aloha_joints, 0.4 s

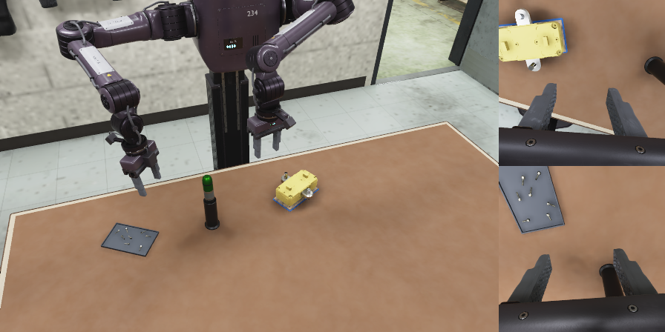R joints 106 74 -116 98 -72 6 64, 468 -395 933, 9 11 -99, -77 64 0, 68. L joints 111 -1 -114 77 -71 26 3, 502 -44 997, -1 0 -100, 26 -97 0, 55. Torso joints 749. Base. Camera 1380 -376 1736, -72 23 -65, 31 95 -1
[1.938, -0.013, -1.983, 1.341, -1.238, 0.454, 0.046, 0.50, 1.856, 1.286, -2.026, 1.717, -1.253, 0.111, 1.124, 0.62, 0.749, 0.000, 0.000, 0.000]

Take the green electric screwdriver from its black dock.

[1.938, -0.049, -1.981, 1.310, -1.238, 0.465, 0.696, 0.47, 1.855, 1.286, -2.026, 1.717, -1.251, 0.110, 1.124, 0.62, 0.750, 0.000, 0.000, 0.000]
